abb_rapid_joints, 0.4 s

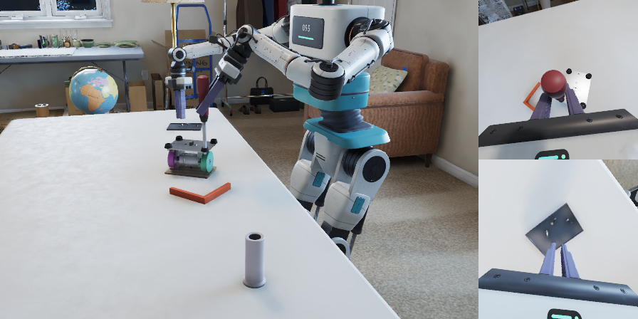R joints 51 68 -57 76 84 -82 -18, 461 -488 60, 1 11 -99, -37 92 10, 14. L joints 70 31 -66 110 49 -88 54, 553 78 228, 55 -15 -82, -26 -97 0, 30. Torso joints 371. Base. Camera 981 1400 572, -36 -87 -34, -92 39 0
T_ROB_R: MoveAbsJ [50.7,67.8,-57.1,76.1,83.6,-81.6,-17.8], vmax, fine, tool0;
T_ROB_R: g_MoveTo 14.1;
T_ROB_L: MoveAbsJ [70.2,31.2,-65.9,110.3,48.9,-88.3,54.2], vmax, fine, tool0;
T_ROB_L: g_MoveTo 30.2;
Set_torso [371.3];
Set_base [0.0,0.0,0.0];

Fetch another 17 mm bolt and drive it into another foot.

T_ROB_R: MoveAbsJ [49.5,66.8,-59.0,73.1,78.0,-79.2,-27.1], vmax, fine, tool0;
T_ROB_R: g_MoveTo 17.1;
T_ROB_L: MoveAbsJ [69.9,31.2,-66.1,110.0,48.9,-87.9,54.0], vmax, fine, tool0;
T_ROB_L: g_MoveTo 0.0;
Set_base [-0.1,-0.1,0.0];
